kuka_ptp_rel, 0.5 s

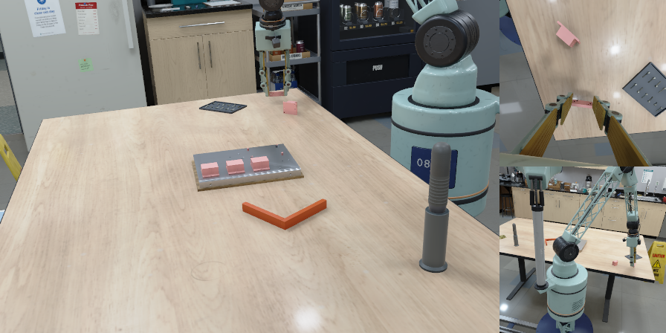R joints 100 31 129 -36 18 92, -142 -594 55, -20 -8 -98, 37 -93 0, 53. Torso joints 5. Base. Camera 1643 177 550, -83 -42 -38, -43 90 -6

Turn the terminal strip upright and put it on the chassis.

PTP_REL {A1 -3.69, A2 1.89, A3 2.02, A4 -22.87, A5 1.73, A6 30.87}
GRIP(43.8)
